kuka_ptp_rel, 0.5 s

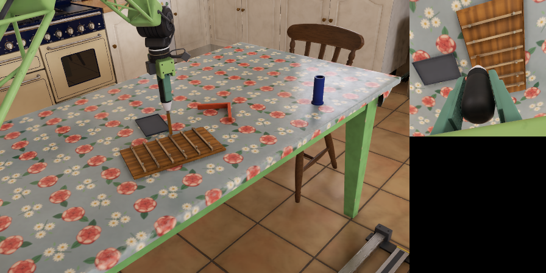R joints 2 51 74 0 55 48, 1030 -28 164, 1 -1 -100, -75 -66 0, 36. Torso joints 609. Base. Camera 28 -458 633, 83 26 -50, 25 -96 -7

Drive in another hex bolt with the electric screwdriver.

PTP_REL {A1 0.03, A2 0.10, A3 0.37, A4 -0.01, A5 -0.48, A6 -0.02}
GRIP(0.0)
